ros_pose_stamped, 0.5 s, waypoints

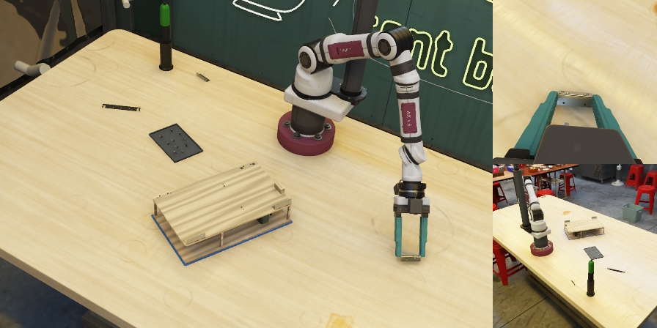R 275 437 24, 54 35 -77, 55 -83 0, 48. Camera 1498 624 1301, -66 -36 -66, -52 85 5
pose: {position: {x: 0.2745, y: 0.4368, z: 0.0244}, orientation: {x: -0.900, y: -0.272, z: -0.327, w: 0.098}}
gripper: {position: 0.0485}

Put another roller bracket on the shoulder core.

pose: {position: {x: 0.3331, y: 0.3192, z: 0.1409}, orientation: {x: -0.931, y: -0.076, z: -0.348, w: -0.079}}
gripper: {position: 0.0387}
